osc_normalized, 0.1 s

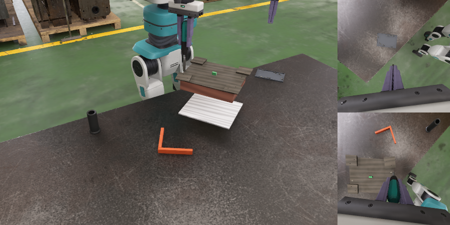R 405 -239 315, 1 0 -100, -95 -30 -1, 27. L 399 390 261, -1 1 -100, -76 -65 0, 2. Base. Camera 1230 -1032 802, -61 52 -59, 65 76 0

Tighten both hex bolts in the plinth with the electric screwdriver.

[0.005, 0.000, 0.000, 0.000, -0.002, -0.278, 0.74, 0.000, 0.000, 0.000, 0.000, 0.000, 0.000, 1.00, 0.000, 0.000, 0.000]
